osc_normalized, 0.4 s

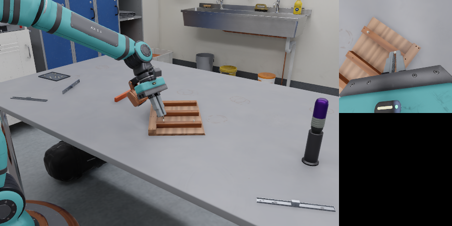R 626 -64 58, 12 -50 -86, -97 -26 2, 6. Base. Camera 89 -969 526, 49 77 -41, 84 -54 -1

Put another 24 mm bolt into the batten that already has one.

[-0.002, -0.004, -0.024, 0.000, 0.000, 0.000, 1.00, 0.000, 0.000, 0.000]
